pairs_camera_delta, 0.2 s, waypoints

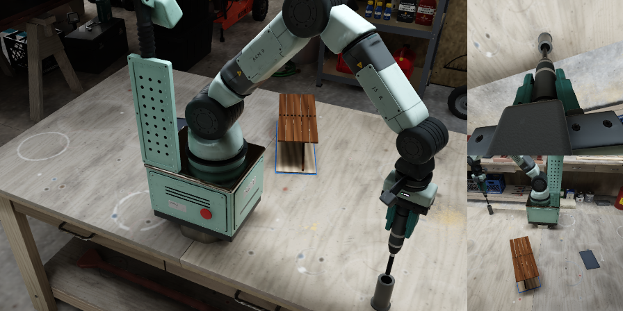R 355 152 1062, 1 81 59, 82 33 -47, 31. Camera 1003, -1 -81 -58

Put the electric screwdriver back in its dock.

position x=+0 y=+6 z=+5 grip=-10
